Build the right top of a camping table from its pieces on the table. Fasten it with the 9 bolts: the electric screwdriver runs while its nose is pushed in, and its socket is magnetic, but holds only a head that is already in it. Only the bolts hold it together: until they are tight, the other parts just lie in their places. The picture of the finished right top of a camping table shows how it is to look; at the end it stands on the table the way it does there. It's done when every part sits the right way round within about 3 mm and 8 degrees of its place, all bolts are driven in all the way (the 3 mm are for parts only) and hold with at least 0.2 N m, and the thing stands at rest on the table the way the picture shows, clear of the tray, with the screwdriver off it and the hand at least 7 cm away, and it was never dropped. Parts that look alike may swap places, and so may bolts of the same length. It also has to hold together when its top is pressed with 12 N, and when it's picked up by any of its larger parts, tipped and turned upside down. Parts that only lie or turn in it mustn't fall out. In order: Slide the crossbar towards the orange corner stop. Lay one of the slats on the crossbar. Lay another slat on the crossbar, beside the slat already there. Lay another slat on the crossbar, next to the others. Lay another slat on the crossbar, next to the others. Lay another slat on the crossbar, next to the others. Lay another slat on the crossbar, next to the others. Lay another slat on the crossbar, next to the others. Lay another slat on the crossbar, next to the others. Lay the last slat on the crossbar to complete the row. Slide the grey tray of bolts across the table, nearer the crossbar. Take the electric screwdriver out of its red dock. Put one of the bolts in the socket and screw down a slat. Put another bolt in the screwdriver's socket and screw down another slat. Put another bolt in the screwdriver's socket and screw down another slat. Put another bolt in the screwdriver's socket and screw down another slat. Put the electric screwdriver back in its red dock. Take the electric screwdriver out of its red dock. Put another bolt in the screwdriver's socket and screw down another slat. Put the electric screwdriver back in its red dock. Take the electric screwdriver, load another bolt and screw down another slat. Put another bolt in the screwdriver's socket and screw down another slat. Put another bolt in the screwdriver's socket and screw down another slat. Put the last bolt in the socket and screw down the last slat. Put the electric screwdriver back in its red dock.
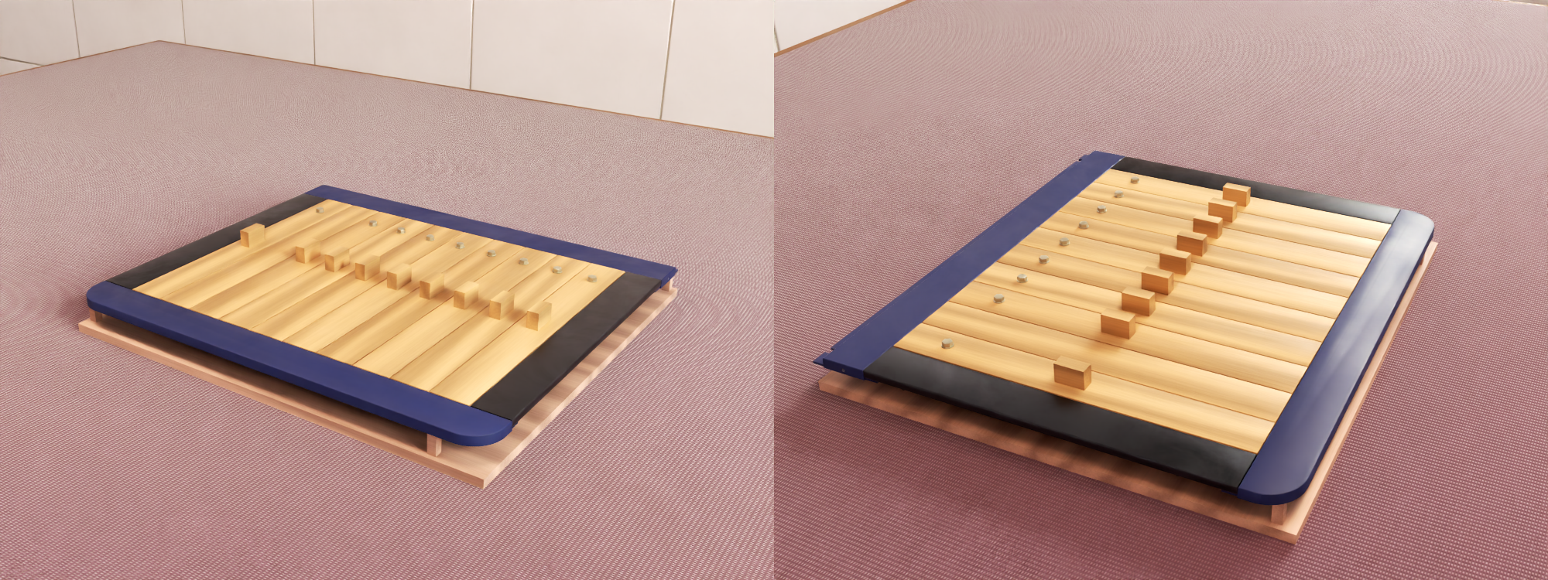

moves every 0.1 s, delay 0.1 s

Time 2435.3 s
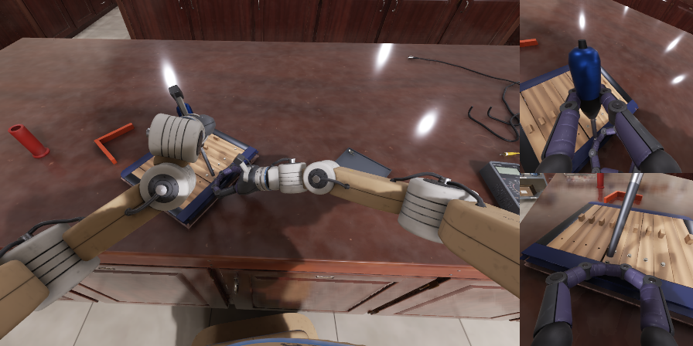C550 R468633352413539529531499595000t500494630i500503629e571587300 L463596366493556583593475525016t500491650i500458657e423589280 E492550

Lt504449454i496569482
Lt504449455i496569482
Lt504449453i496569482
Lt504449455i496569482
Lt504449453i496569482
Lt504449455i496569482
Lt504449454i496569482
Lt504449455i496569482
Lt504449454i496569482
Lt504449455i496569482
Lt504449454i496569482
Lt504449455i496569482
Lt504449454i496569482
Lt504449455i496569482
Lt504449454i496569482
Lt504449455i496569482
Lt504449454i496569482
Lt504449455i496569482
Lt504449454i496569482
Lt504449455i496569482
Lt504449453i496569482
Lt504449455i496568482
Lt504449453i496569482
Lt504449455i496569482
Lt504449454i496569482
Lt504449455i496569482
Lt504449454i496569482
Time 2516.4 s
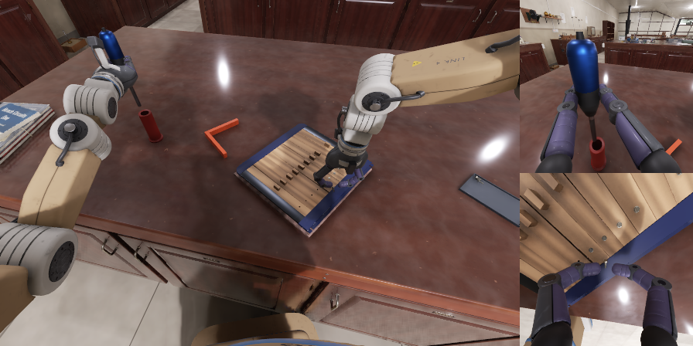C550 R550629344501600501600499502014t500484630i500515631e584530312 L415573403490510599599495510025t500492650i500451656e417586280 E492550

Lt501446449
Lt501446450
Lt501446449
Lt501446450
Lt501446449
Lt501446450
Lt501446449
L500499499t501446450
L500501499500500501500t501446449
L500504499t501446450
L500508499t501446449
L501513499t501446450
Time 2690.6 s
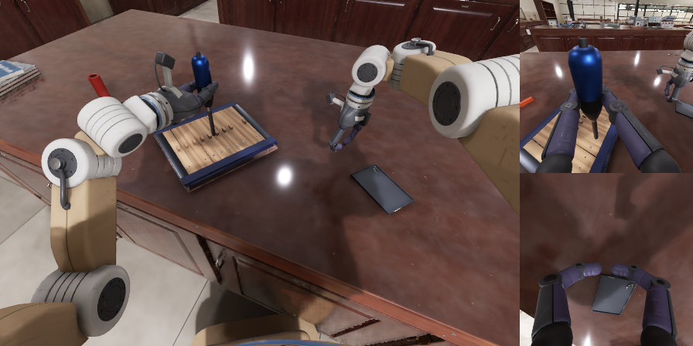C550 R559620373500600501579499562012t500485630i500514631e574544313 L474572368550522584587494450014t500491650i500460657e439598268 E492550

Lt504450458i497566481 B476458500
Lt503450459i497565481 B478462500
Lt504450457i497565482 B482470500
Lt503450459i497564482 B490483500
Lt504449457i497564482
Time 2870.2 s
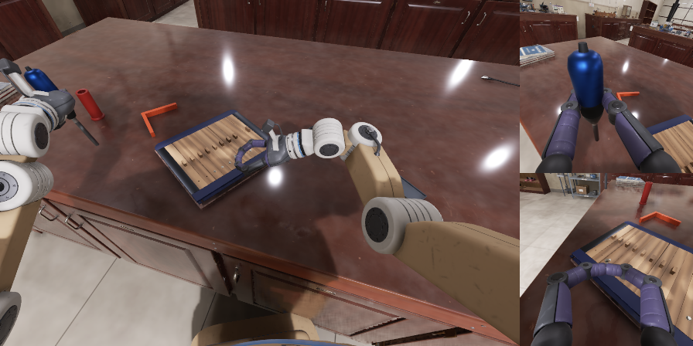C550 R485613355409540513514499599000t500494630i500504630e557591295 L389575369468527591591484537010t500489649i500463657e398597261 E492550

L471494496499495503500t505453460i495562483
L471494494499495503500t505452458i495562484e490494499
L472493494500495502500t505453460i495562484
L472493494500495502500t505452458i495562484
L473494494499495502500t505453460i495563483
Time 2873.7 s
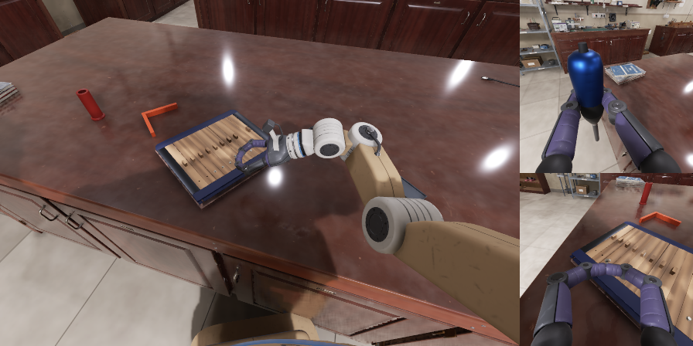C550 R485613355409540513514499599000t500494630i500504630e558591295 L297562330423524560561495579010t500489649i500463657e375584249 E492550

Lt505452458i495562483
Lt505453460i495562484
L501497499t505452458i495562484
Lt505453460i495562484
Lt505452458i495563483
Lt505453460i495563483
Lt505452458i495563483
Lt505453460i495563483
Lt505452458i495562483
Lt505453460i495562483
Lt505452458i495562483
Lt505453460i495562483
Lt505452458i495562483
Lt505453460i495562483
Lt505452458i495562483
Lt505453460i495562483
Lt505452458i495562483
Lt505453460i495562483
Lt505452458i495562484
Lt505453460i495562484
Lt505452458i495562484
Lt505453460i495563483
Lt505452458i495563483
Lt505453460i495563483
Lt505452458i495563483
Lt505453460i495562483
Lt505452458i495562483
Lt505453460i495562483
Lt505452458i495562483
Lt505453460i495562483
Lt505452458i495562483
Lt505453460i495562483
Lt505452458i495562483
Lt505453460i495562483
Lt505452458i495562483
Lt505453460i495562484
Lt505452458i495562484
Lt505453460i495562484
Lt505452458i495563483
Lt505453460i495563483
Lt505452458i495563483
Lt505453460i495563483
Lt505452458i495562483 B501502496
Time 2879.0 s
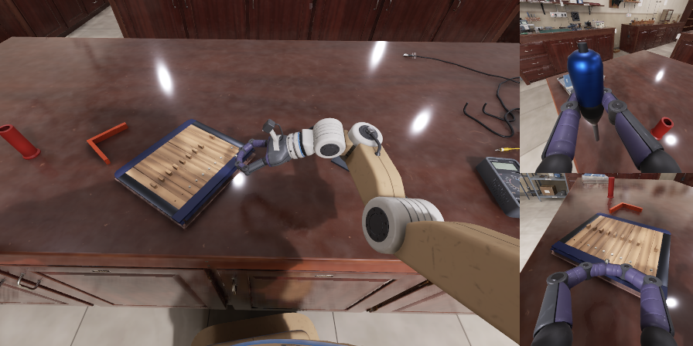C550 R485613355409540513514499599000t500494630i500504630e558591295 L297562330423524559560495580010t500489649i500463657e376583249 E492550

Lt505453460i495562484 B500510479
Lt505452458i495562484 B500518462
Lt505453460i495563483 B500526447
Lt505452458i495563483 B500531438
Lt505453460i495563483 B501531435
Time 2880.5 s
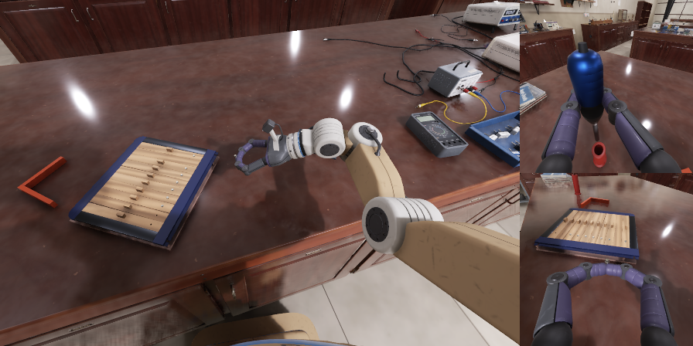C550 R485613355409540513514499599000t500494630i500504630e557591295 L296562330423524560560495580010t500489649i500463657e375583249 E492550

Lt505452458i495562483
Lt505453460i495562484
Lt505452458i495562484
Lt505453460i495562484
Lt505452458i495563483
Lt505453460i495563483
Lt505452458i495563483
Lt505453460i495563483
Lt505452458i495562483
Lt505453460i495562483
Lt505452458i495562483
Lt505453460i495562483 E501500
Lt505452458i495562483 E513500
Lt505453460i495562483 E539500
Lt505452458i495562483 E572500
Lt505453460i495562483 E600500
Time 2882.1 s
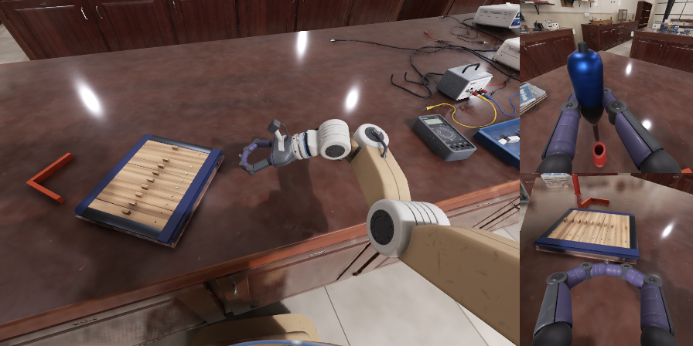C550 R491613355410540518519499598000t500494630i500504630e560591292 L301562340426524563564495577010t500489649i500463657e376583255 E495550

Lt505452458i495562483 E613500
Lt505453460i495562483 E605500
Lt505452458i495562484 E578500
Lt505453460i495562484
Lt505452458i495562484
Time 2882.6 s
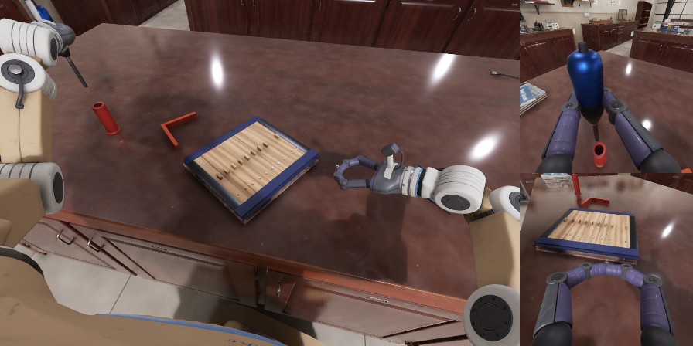C550 R552613343430540560565499576000t500494630i500504630e582591254 L379562423467524591593495535010t500489649i500463657e403583312 E524550

Lt505453460i495563483
Lt505452458i495563483
Lt505453460i495563483
Lt505452458i495563483
Lt505453460i495562483
Lt505452458i495562483
Lt505453460i495562483
L500499498t506452458i495562483
L501501497t505453460i495562483
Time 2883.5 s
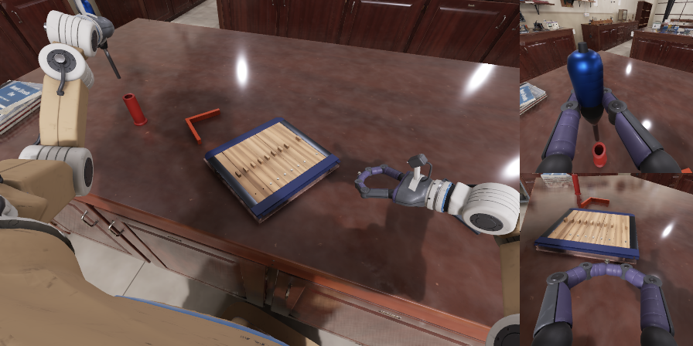C550 R560613339435540564570499571000t500494630i500504630e583591248 L392562430473524593596495529010t500489649i500463657e408583319 E528550

L501506496t506452458i495562483
L501510495t505453460i495562483
L501512496500499500500t506452458i495562483
L501511496t505453460i495562483
L501508496t506452458i495562483
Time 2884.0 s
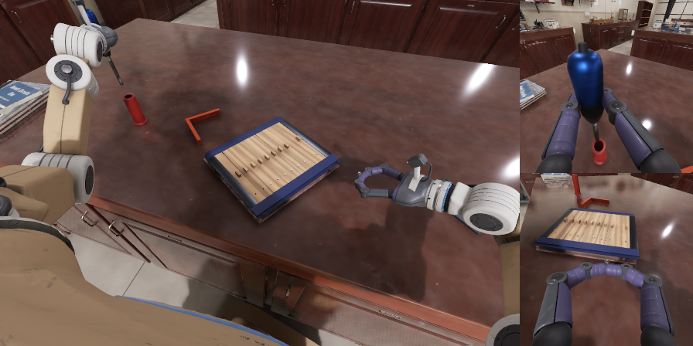C550 R560613339435540564570499571000t500494630i500504630e583591248 L393568429472524593595495530010t500489649i500463657e408587316 E528550

L500506496t505453460i495562483
Lt506452458i495562484
Lt505453460i495562484
Lt506452458i495562484
Lt505453460i495563483
Lt506452458i495563483
Lt505453460i495563483
Lt506452458i495563483
Lt505453460i495562483
Lt506452458i495562483
Lt505453460i495562483
Lt506452458i495562483
Lt505453460i495562483
Lt506452458i495562483
Lt505453460i495562483
L501499498t506452458i494562483
L502501498t505453460i494562483
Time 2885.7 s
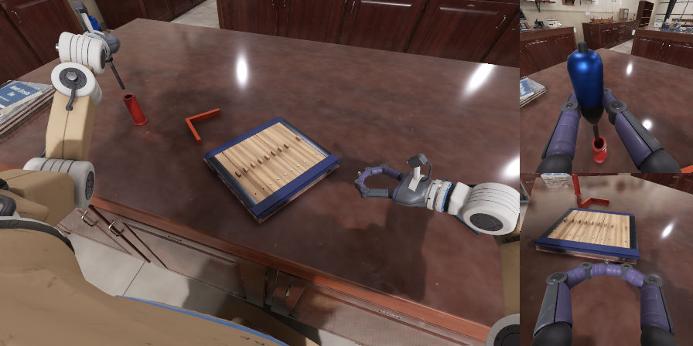C550 R560613339435540564570499571000t500494630i500504630e583591248 L393570429472523593595495530010t500489649i500463657e408588315 E528550

L502504498499500501500t506452458i494562483
L503508499t505453460i494562484
L503512499t506452458i494562484
L502516498t505453460i494562484
L501519498t506452458i494563483e499505495
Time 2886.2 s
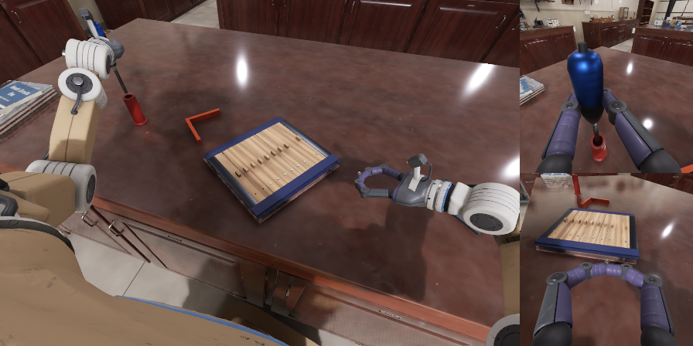C550 R560613339435540564570499571000t500494630i500504630e583591248 L394574429472524593595495530011t500489649i500462657e409589314 E528550

L500523498t505453460i494563483
L500528498t506452458i494563483
L500532499t505453460i495563483
L501530499t506452458i494562483
L501524498t505453460i494562483e503503497
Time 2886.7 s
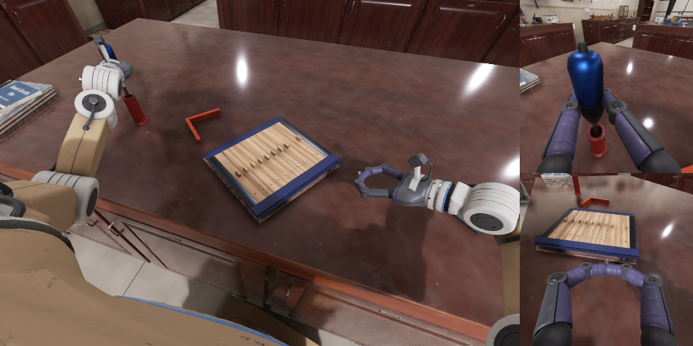C550 R560613339435540564570499571000t500494630i500504630e583591248 L393591429472524593595495530010t500489649i500463657e410594310 E528550

L501517497t506452458i494562483
L500508498t505453460i494562483
L501504498t506452458i494562483
Lt505453460i494562483
Lt506452458i494562483
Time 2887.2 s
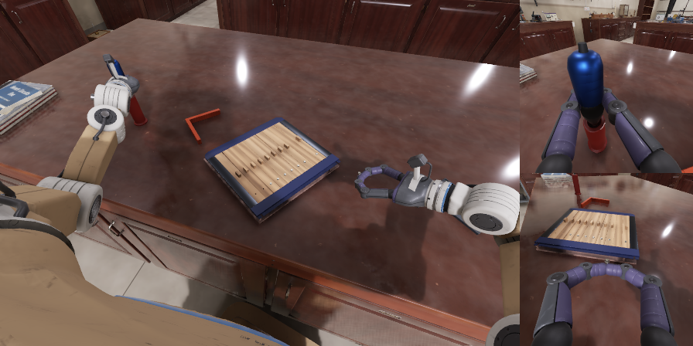C550 R560613339435540564570499571000t500494630i500504630e583591248 L394598429472524593595495530010t500489649i500463657e411595309 E528550

Lt506453460i494562483
Lt506452458i494562483
Lt506453460i494562483
L500499498t506452458i494562484
L500500498t506453460i494562484
L501502498t506452458i494562484
L501502499t506453460i494563483
L501501499t506452458i494563483
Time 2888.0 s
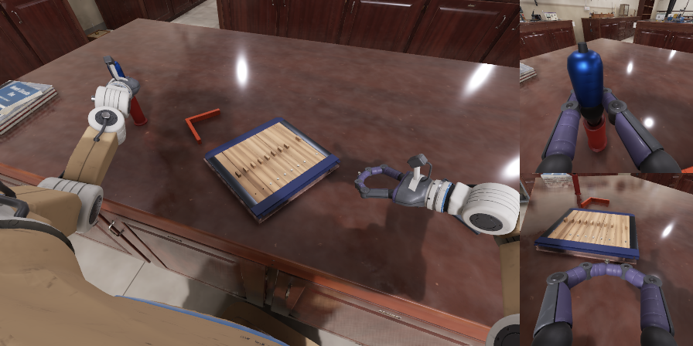C550 R560613339435540564570499571000t500494630i500504630e583591248 L394600429472524593595495530011t500489649i500462657e411595308 E528550

L500500498t506453460i494563483
L500501498t506452458i494563483
Lt506453460i494562483
L501500498t506452458i494562483
L501499498t506453460i494562483
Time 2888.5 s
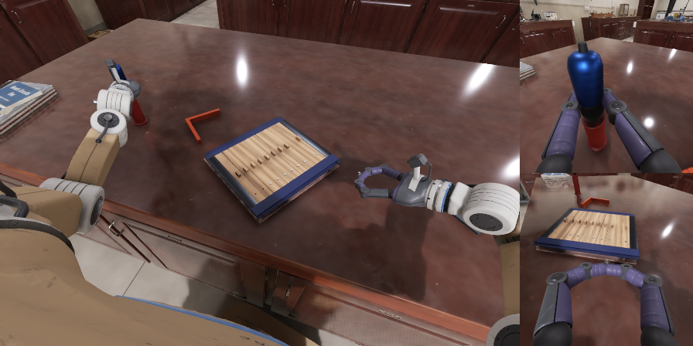C550 R560613339435540564570499571000t500494630i500504630e583591248 L394601429472524593595495530010t500489649i500463657e411596308 E528550

L501500498t506452458i494562483
L501500498t506453460i494562483
Lt506452458i494562483
Lt506453460i494562483
L501497499t506452458i494562483
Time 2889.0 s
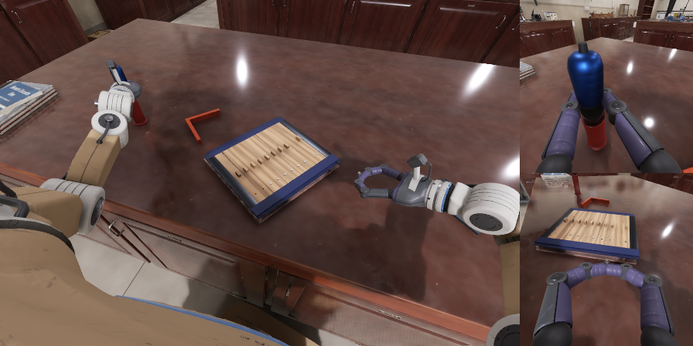C550 R560613339435540564570499571000t500494630i500504630e583591249 L394602429472524593595496530010t500489649i500463657e411596308 E528550

Lt506453460i494562483
Lt506452458i494562483
Lt506453460i494562484
Lt506452458i494562484
Lt506453460i494562484
Lt506452458i494563483
Lt506453460i494563483
Lt506452458i494563483
Lt506453460i494563483
Lt506452458i494562483
Lt506453460i494562483
Lt506452458i494562483
Lt506453460i494562483
Lt506452458i494562483
Lt506453460i494562483
Lt506452458i494562483
Lt506453460i494562484
Lt506452458i494562484
Lt506453460i494562484
Lt506452458i494563483
Lt506453460i494563483
Lt506452458i494563483
Lt506453460i494563483
Lt506452458i494562483
Lt506453460i494562483
Lt506452458i494562483
Lt506453460i494562483
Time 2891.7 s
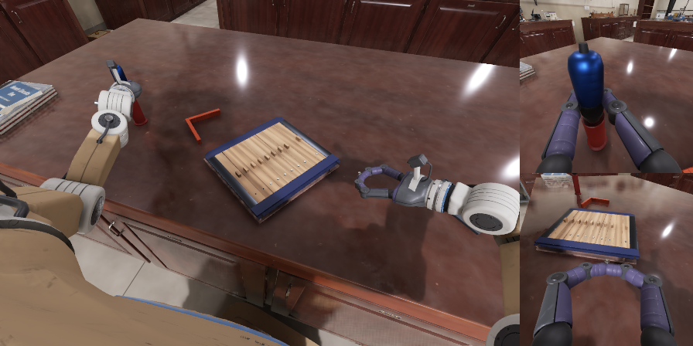C550 R560613339435540564570499571000t500494630i500504630e583591248 L394602429472524593595496530010t500489649i500463657e411596308 E528550

Lt506452458i494562483
Lt506453460i494562484
Lt506452458i494562484
Lt506453460i494562484
Lt506452458i494563483
Lt506453460i494563483
Lt506452458i494563483
Lt506453460i494563483
Lt506452458i494562483
Lt506453460i494562483
Lt506452458i494562483
Lt506453460i494562483
Lt506452458i494562483
Lt506453460i494562484
Lt506452458i494562484
Lt506453460i494562484
Lt506452458i494563483
Lt506453460i494563483
Lt506452458i494563483
Lt506453460i494563483
Lt506452458i494562483
Lt506453460i494562483
Lt506452458i494562483
Lt506453460i494562483
Lt506452458i494562483
Lt506453460i494562484
Lt506452458i494562484
Lt506453460i494562484
Lt506452458i494563483
Lt506453460i494563483
Lt506452458i494563483
Lt506453460i494563483
Lt506452458i494562483
Lt506453460i494562483
Lt506452458i494562483
Lt506453460i494562483
Lt506452458i494562483
Lt506453460i494562484
Lt506452458i494562484
Lt506453460i494562484
Lt506452458i494563484
Lt506453460i494563483
Lt506452458i494563483
Lt506453460i494563483
Lt506452458i494563483
Lt506453460i494562483
Lt506452458i494562483
Lt506453460i494562483
Lt506452458i494562483
Lt506453460i494562483
Lt506452458i494562483
L500498498t500484491i500520500
Lt500501500i500509500
Lt500536508i500489498
Lt500568503i500475493
Lt500576494i500466490
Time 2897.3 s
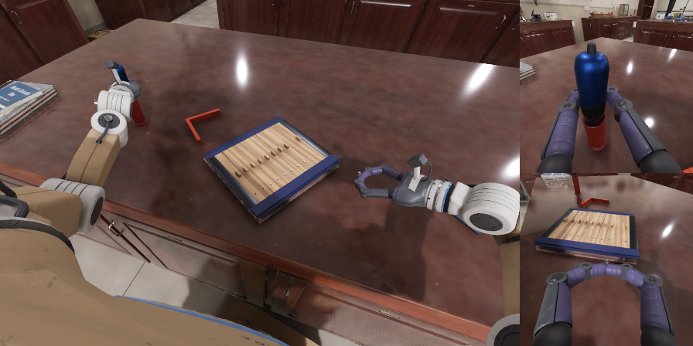C550 R560613339435540564570499571000t500494630i500504630e583591249 L394602429472524593595496530036t500510655i500457656e411596308 E528550

hold
Li500486494
hold
Lt500502499
Li500499500
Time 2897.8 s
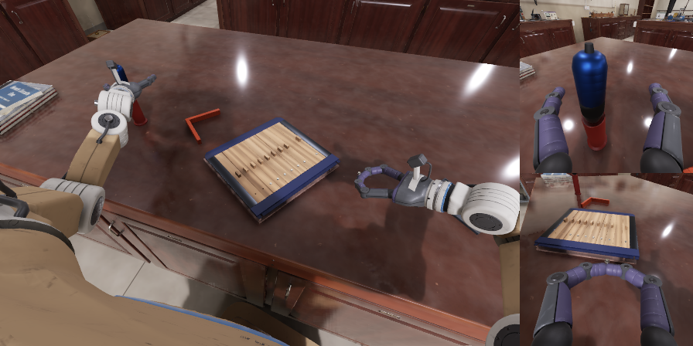C550 R559613339435540564570499571000t500494630i500504630e583591249 L394602429472524593595496530126t500574646i500426646e411596308 E528550

hold
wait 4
L502498498502500501500t500495500i500505500
L503499496503500502500
L504501494505500503500t500495500i500504500
L505502493506500505500t500497501i500504501
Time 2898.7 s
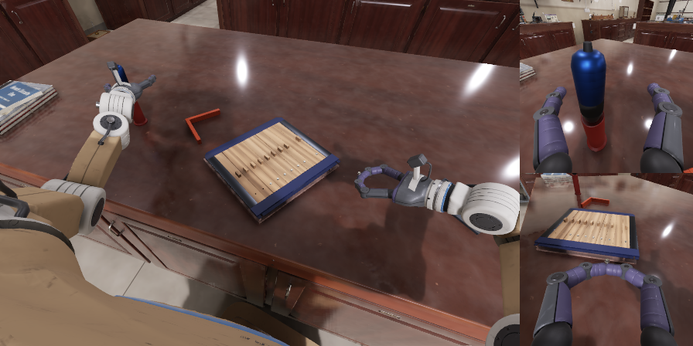C550 R559613339435540564570499571000t500494630i500504630e583591249 L394602429472522593595496530124t500570646i500430647e411596308 E528550

L505502493507499505500t500491502i500514503
L504502493506499504500t500485503i500524504
L503500495504500503500t500487502
Lt500508498i500488497
Li500481496
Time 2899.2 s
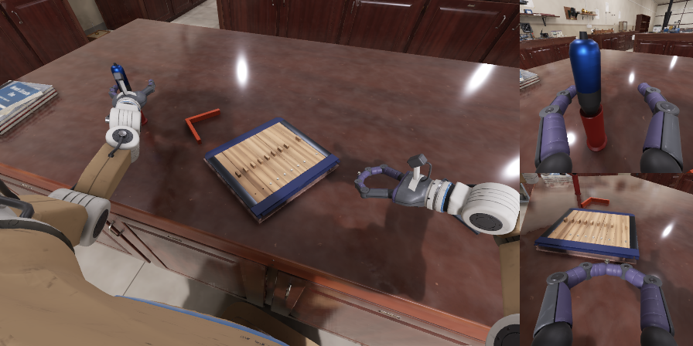C550 R559613339435540564570499571000t500494630i500504630e583591249 L396604426470511595595500530088t500555649i500451651e413599304 E528550

Li500482496
Li500493498
hold
hold
hold
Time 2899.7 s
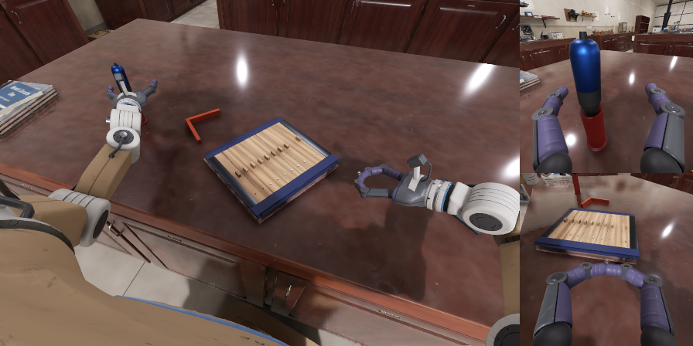C550 R559613339435540564570499571000t500494630i500504630e583591249 L396604426470510595595501530120t500568646i500432647e413599304 E528550

hold
hold
Lt500489504i500506502
Lt500459509i500517506
Lt500432504i500539510
Lt500417487i500552506
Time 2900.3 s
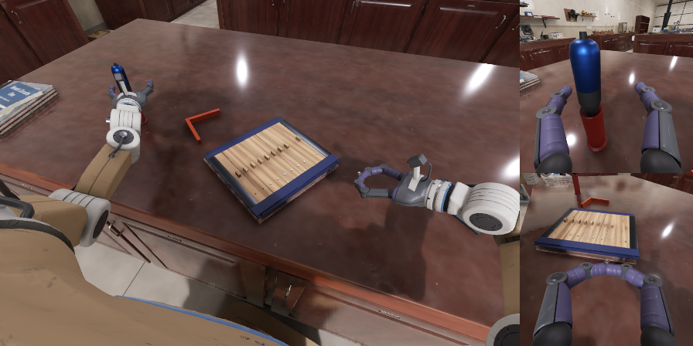C550 R559613339435540564570499571000t500494630i500504630e583591249 L396604426470511595595500530084t500542654i500442651e413599304 E528550

Lt500434477
Lt500459477i500529500
Lt500464479i500536500
Lt500463477i500543499
Lt500461475i500546499
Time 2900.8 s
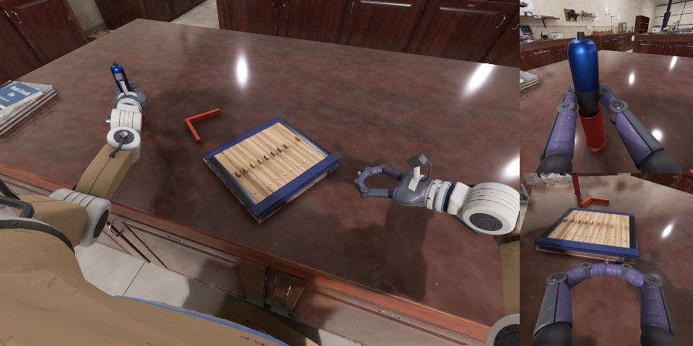C550 R559613339435540564570499571000t500494630i500504630e583591249 L396604426470510595595500530029t500493651i500448656e413599304 E528550

Lt500459472i500550498
Lt500456469i500556497
Lt500455467i500563494
Lt500454464i500565493
Li500571490
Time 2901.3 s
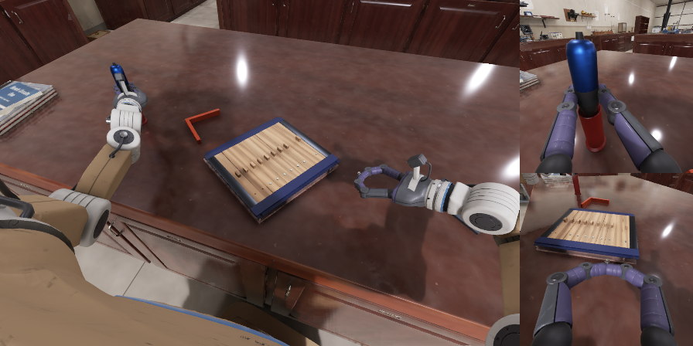C550 R559613339435540564570499571000t500494630i500504630e583591249 L396604426471510595596500530028t500492650i500448656e413599304 E528550

Lt500453463i500573488
Lt500452462
L499497498t500451460i500574487
L499494498i500572487
L500489498t500449458i500573485
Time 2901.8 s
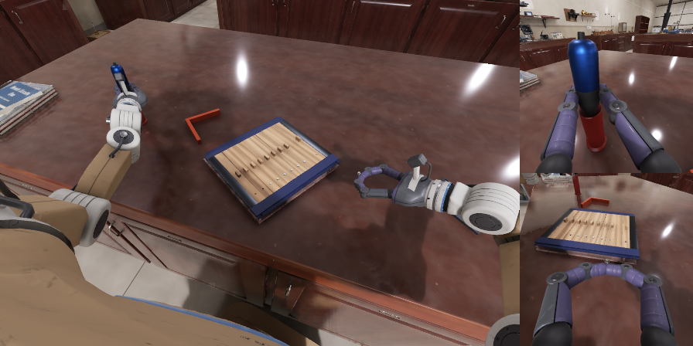C550 R559613339435540564570499571000t500494630i500504630e583591248 L396604426470511595595500530026t500494651i500451656e413599304 E528550

L500482497i500572486
L501474497t500448457i500574484
L500467497
L500464498t500448455i500575483
L501463499e493491508
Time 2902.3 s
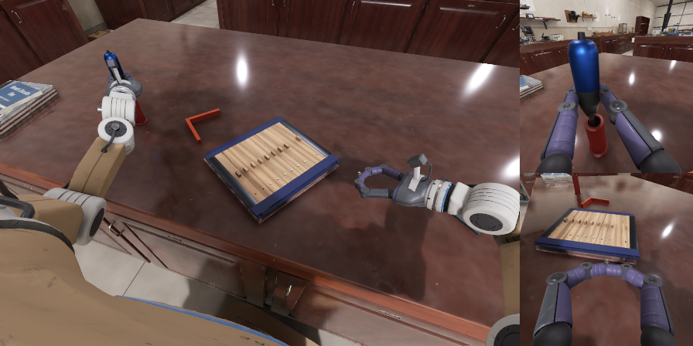C550 R560613339435540564570499571000t500494630i500504630e583591248 L396593426470511595595500530026t500494651i500451656e412599304 E528550

L501460499t500447454i500576482
L500458498i500575483
L500462498t500447452i500575482
L500470498t500447453i500575483
L501478499t500447452i500575482
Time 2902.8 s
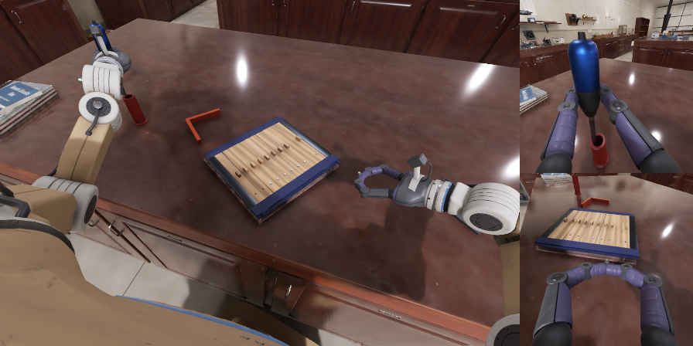C550 R560613339435540564570499571000t500494630i500504630e583591248 L396575426470511595595500530025t500493651i500452656e409594308 E528550

L500484499t500447453i500575483
Lt500447452i500575482
Lt500447453i500575483
Lt500447452i500575482
Lt500447453i500575483
L501497498t500447452i500575482
Lt500447453i500575483
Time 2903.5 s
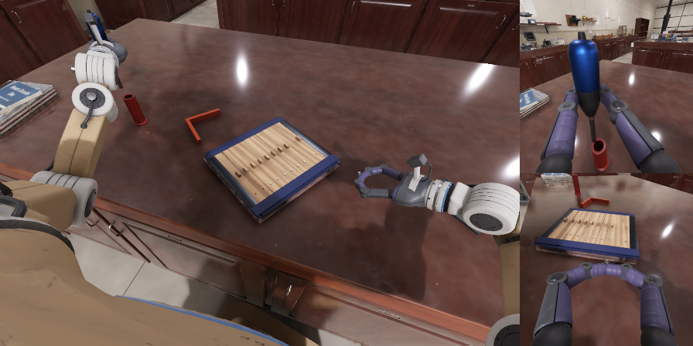C550 R560613339435540564570499571000t500494630i500504630e583591248 L396570426470511595595500530025t500493651i500452656e409593310 E528550

Lt500447452i500575482
Lt500447453i500575483
Lt500447452i500575482
Lt500447453i500575483
Lt500447452i500575482
Lt500447453i500575483
Lt500447452i500575482
Lt500447453i500575483
Lt500447452i500575482
Lt500447453i500575483
Lt500447452i500575482
Lt500447453i500575483
Lt500447452i500575482
Lt500447453i500575483
Lt500447452i500575482
Lt500447453i500575483
Lt500447452i500575482
Lt500447453i500575483
Lt500447452i500575482
Lt500447453i500575483
Lt500447452i500575482
Lt500447453i500575483
Lt500447452i500575482
Lt500447453i500575483
Lt500447452i500575482
Lt500447453i500575483
Lt500447452i500575482
Lt500447453i500575483
Lt500447452i500575482
Lt500447453i500575483
Lt500447452i500575482
Lt500447453i500575483
Lt500447452i500575482
Lt500447453i500575483
Lt500447452i500575482
Lt500447453i500575483
Lt500447452i500575482
Lt500447453i500575483
Lt500447452i500575482
Lt500447453i500575483
Lt500447452i500575482
Lt500447453i500575483
Lt500447452i500575482
Lt500447453i500575483
Lt500447452i500575482
Lt500447453i500575483
Lt500447452i500575482
Lt500447453i500575483
Lt500447452i500575482
Lt500447453i500575483
Lt500447452i500575482
Lt500447453i500575483
Lt500447452i500575482
Lt500447453i500575483
Lt500447452i500575482
Lt500447453i500575483
Lt500447452i500575482
Lt500447453i500575483
Lt500447452i500575482
Lt500447453i500575483
Lt500447452i500575482
Lt500447453i500575483
Lt500447452i500575482
Lt500447453i500575483
Lt500447452i500575482
Lt500447453i500575483
Lt500447452i500575482
Lt500447453i500575483
Lt500447452i500575482
Lt500447453i500575483
Lt500447452i500575482
L503498498t500447453i500575483
L506498499500501500500t500447452i500575482e500498502
Re505499499 L511498499500502500500t500447453i500575483
R500499499 L515498499500503499500t500447452i500575482
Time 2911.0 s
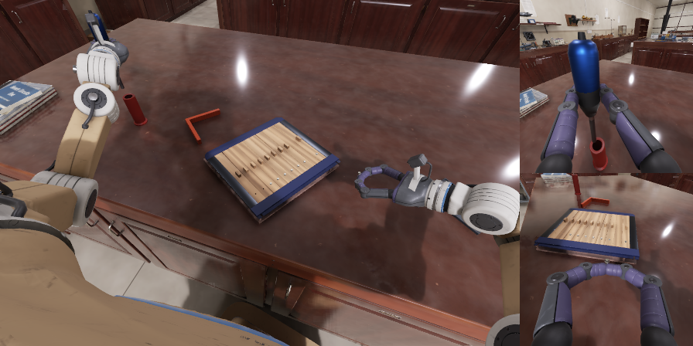C550 R560613339435540564570499571000t500494630i500504630e583591248 L397571426471511595596500529025t500493651i500452656e409593310 E528550

R500499499500501500500 L522498499500504499500t500447453i500575483
Re503499499 L528498500499506498500t500447452i500575482
R499499499 L533499499499507498500t500447453i500575483
R499499500500501500500 L537499499499507498500t500447452i500575482
R499499500e503500499 L538499498500507498500t500447453i500575483e511502503
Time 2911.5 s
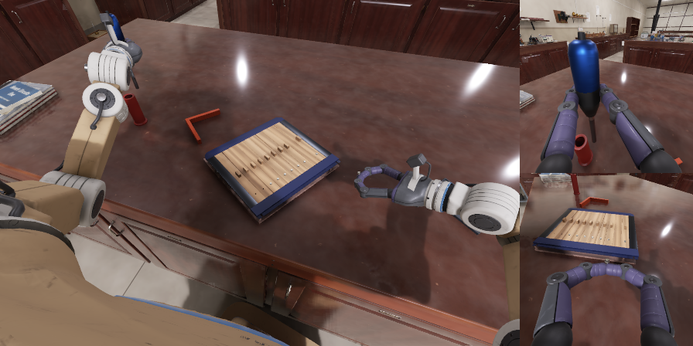C550 R559614340435540565571499571000t500494630i500504630e584592247 L411571426481513597598497520025t500493651i500452656e414595311 E528550

R499499500500501500500 L538499498499508498500t500447452i500575482
R499499500501501500500 L538499496499508497500t500447453i500574483
R499500500501502500500e502500498 L541499495499508497500t500447452i500575482
R499500501500502500500 L541500494500508497500t500447453i500575483
R499500501500502500500 L539500494500508497500t500447452i500575482
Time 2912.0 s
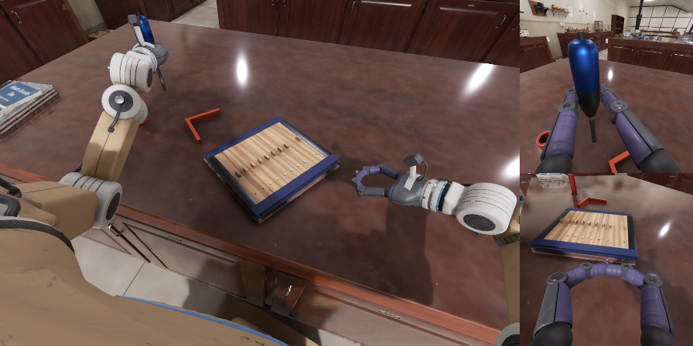C550 R559614341437540567572499569000t500494630i500504630e585592246 L430572426493515599599493508025t500493651i500452656e419596311 E528550

R498499501500502500500 L538500493499508497500t500447453i500574483e512503502
R498499501500502500500 L538499492499508498500t500447452i500575482
R498500502500502500500 L538499491499508498500t500447453i500575483
R498500502501503500500 L540499490499508497500t500447452i500575482
R498500502501503500500 L540499488499508497500t500447453i500574483
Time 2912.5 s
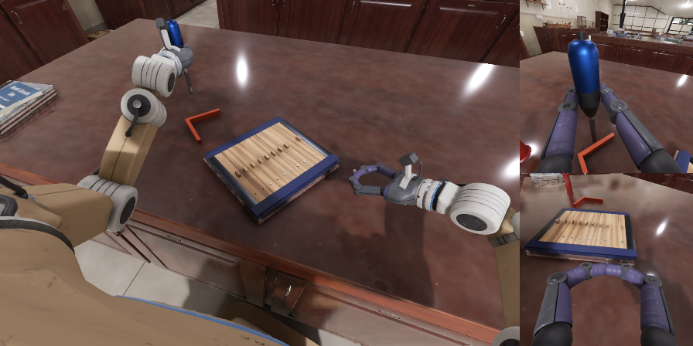C550 R558615342439540569575499567000t500494630i500504630e583593246 L450574423508516598599488494025t500493651i500452656e425598311 E528550

R498500502500503500500 L540499487499508497500t500447452i500575482e513503499
R498501502500502500500 L537499487499508497500t500447453i500575483
R498501502500502500500 L536499487499508497500t500447452i500575482
R498501502500503500500 L536499486500507497500t500447453i500574483
R498500502500503500500 L537500484500508497500t500447452i500575482e513503497
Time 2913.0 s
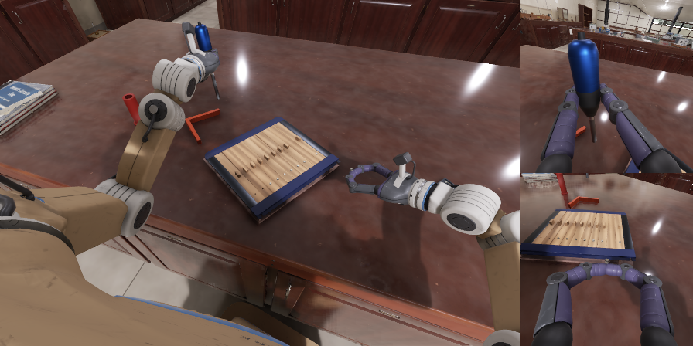C550 R557616344442540571577499563000t500494630i500504630e581595245 L470574417522518596596481481025t500493651i500452656e432600310 E528550

R498500503500503500500 L537500483499508497500t500447453i500575483
R497500503501503500500 L535500483499508497500t500447452i500575482
R497501503501503500500 L535500482499508497500t500447453i500574483
R498501502500503500500 L532500482499507497500t500447452i500575482e510502497
R498501503500504500500 L533499481499507497500t500447453
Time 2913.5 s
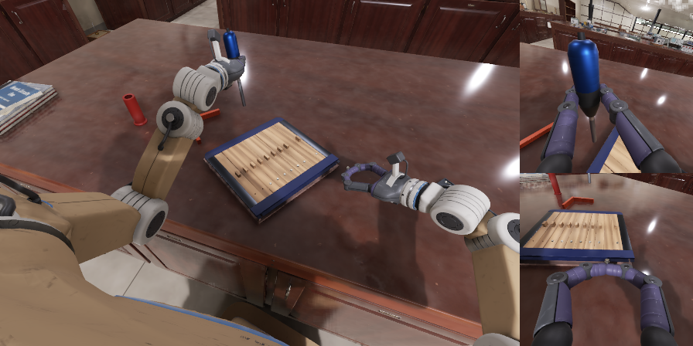C550 R555617347446540574581499559000t500494630i500504630e578597244 L489576409536517592592475468025t500493651i500452656e440603307 E528550

R498500503500504500500 L534499480499508497500t500447452
R498500503500503500500 L534499478499508497500t500447453
R498500503500503500500 L532500477499508497500t500447452
R497501503500503500500 L531500477499508497500t500447453e509502494
R497501503501503500500 L530500477499508497500t500447452
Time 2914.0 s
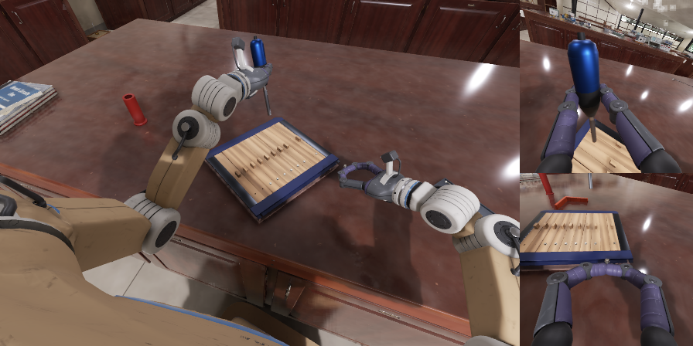C550 R554618350451540577584499554000t500494630i500504630e574598244 L508577397551517585584468456024t500493651i500452656e446605303 E528550

R498501503501503500500 L530500477499507497500t500447453
R498500503500503500500 L531500475499508497500t500447452
R498499502500503500500 L531499474499508497500t500447453
R498500502 L529500473499508497500t500447452e509502493
R498500502500502500500 L528500473499508497500t500447453
